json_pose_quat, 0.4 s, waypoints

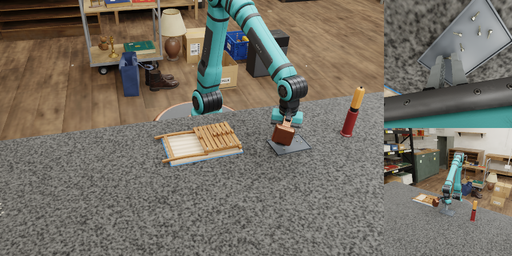R 658 -52 29, 0 0 -100, 74 68 0, 13. Base. Camera 1378 -928 855, -69 43 -58, 53 85 0
{"arm": {"position": [0.658, -0.052, 0.029], "rotation": [0.000, 0.402, 0.916, 0.001], "gripper": 0.013}, "base": [0.000, 0.000, 0.000]}

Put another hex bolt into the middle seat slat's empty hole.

{"arm": {"position": [0.658, -0.054, 0.017], "rotation": [0.003, 0.324, 0.946, 0.000], "gripper": 0.000}}
